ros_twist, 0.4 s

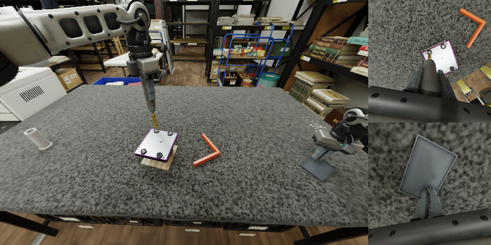R 424 -577 20, 0 0 -100, 45 89 0, 6. L 534 108 264, 0 0 -100, -81 -58 0, 32. Base. Camera 126 -2 469, 77 -2 -64, -3 -100 0

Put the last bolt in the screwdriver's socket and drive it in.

right_twist: {linear: {x: -0.015, y: 0.001, z: -0.002}, angular: {x: 0.00, y: 0.00, z: 0.00}}
right_gripper: {position: 0.008}
left_twist: {linear: {x: 0.000, y: 0.000, z: 0.000}, angular: {x: 0.00, y: 0.00, z: 0.00}}
left_gripper: {position: 0.000}
cmd_vel: {linear: {x: 0.000, y: 0.000}, angular: {z: 0.000}}
